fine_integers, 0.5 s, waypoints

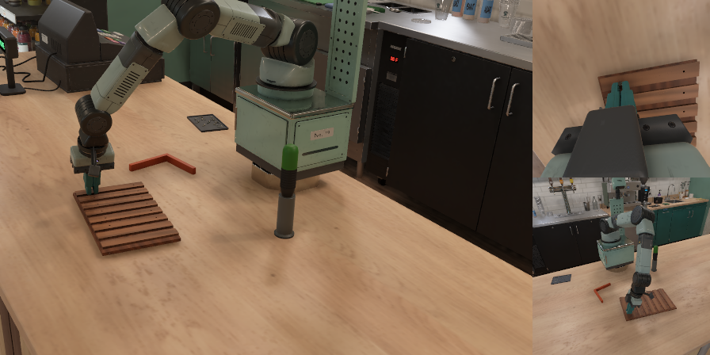R 518 -118 36, -5 -31 -95, -99 15 0, 6. Camera 1018 1282 736, -54 -73 -41, -82 57 6
51815,-11812,3567,18800,-21854,3063,599

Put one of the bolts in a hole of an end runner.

51808,-11812,3321,18800,-21857,3060,2099
